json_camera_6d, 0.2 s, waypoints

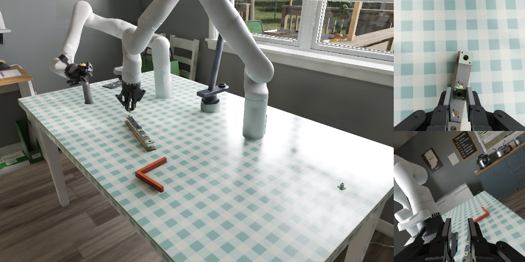R -460 -228 1230, 65 26 -71, -61 74 -29, 22. L -288 -110 1288, -19 69 70, 78 -32 53, 19. Camera 1339, -1 -90 -44
{"right": {"position": [-0.460, -0.228, 1.230], "rotation": [-0.452, -0.620, -0.641, -0.609, 0.740, -0.287], "gripper": 0.022}, "left": {"position": [-0.288, -0.110, 1.288], "rotation": [-0.591, -0.647, 0.482, 0.785, -0.322, 0.529], "gripper": 0.019}}

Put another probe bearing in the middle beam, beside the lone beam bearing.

{"right": {"position": [-0.460, -0.228, 1.230], "rotation": [-0.453, -0.619, -0.641, -0.608, 0.741, -0.285], "gripper": 0.022}, "left": {"position": [-0.286, -0.093, 1.301], "rotation": [-0.553, -0.613, 0.564, 0.820, -0.284, 0.496], "gripper": 0.000}}
